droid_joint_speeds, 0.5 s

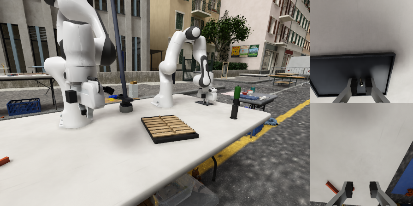R joints -36 -9 32 151 7 36 69, 482 -402 191, 0 0 -100, 99 17 0, 30. L joints -63 21 0 154 -1 5 19, 237 712 17, 0 0 -100, 99 -13 0, 14. Camera 1008 -523 355, -76 61 -25, 62 78 2

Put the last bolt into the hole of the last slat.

[0.00, 0.00, 0.00, 0.00, 0.00, 0.00, 0.00, 0.63, 0.06, -0.02, -0.02, 0.04, 0.11, -0.03, 0.18, 0.82]
